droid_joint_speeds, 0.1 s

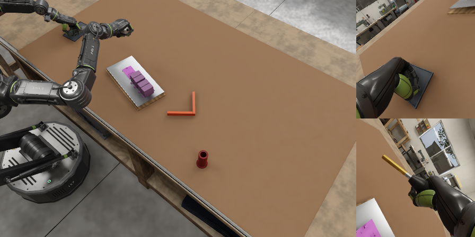R joints 99 62 -90 101 50 -53 33, 616 -327 972, 42 -22 -88, 90 25 36, 0, tips 36 63 103, 20 35 72, 5 36 73, -9 30 68, -20 29 66. L joints 77 42 -90 85 83 -40 15, 576 125 758, -7 -20 -98, -86 52 -5, 0, tips 18 -39 106, 19 -52 108, 6 -43 74, -10 -40 66, -21 -39 60. Torso joints 290. Base. Camera -36 -1171 1863, 42 35 -84, 64 -77 0

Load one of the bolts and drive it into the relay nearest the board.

[0.00, 0.00, 0.00, 0.00, 0.00, 0.00, 0.00, 1.00, 0.000, 0.000, 0.000, 0.000, 0.000, 0.000, 0.000, 0.000, 0.000, 0.000, 0.000, 0.000, 0.002, -0.010, 0.000, 0.00, 0.00, 0.00, 0.00, 0.00, 0.00, 0.00, 1.00, 0.000, 0.000, 0.000, 0.000, 0.000, 0.000, 0.000, 0.000, 0.000, 0.000, 0.000, 0.000, 0.000, 0.000, 0.000, 0.000, 0.000, 0.000, 0.00]
